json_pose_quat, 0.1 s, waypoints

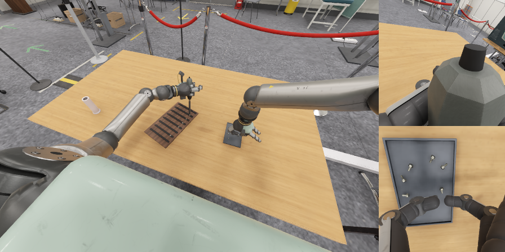R 564 -105 24, 13 -11 -99, 9 -99 12, 5, tips 0 -12 129, 23 101 131, 0 11 130, -23 103 129. L 723 179 157, 71 -68 -16, -61 -72 33, 0, tips 0 -4 137, 23 33 50, 0 16 76, -23 33 49. Base. Head 20 55. Camera 124 26 638, 54 20 -82, 35 -94 0
{"right": {"position": [0.564, -0.105, 0.024], "rotation": [0.056, 0.995, 0.051, 0.064], "gripper": 0.005, "thumb": [0.000, -0.012, 0.129], "index": [0.023, 0.101, 0.131], "middle": [0.000, 0.011, 0.130], "ring": [-0.023, 0.103, 0.129]}, "left": {"position": [0.723, 0.179, 0.157], "rotation": [0.339, 0.745, -0.161, 0.552], "gripper": 0.000, "thumb": [0.000, -0.004, 0.137], "index": [0.023, 0.033, 0.050], "middle": [0.000, 0.016, 0.076], "ring": [-0.023, 0.033, 0.049]}, "base": [0.000, 0.000, 0.000], "head": [0.354, 0.959]}

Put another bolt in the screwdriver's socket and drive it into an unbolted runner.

{"right": {"position": [0.564, -0.105, 0.025], "rotation": [0.055, 0.995, 0.044, 0.065], "gripper": 0.006, "index": [0.023, 0.103, 0.129], "middle": [0.000, 0.010, 0.130]}, "left": {"position": [0.723, 0.179, 0.158], "rotation": [0.336, 0.745, -0.164, 0.552], "thumb": [0.000, -0.018, 0.130], "index": [0.020, -0.012, 0.021], "middle": [0.003, -0.010, 0.019], "ring": [-0.020, -0.014, 0.020]}, "base": [0.000, -0.001, 0.000], "head": [0.350, 0.959]}
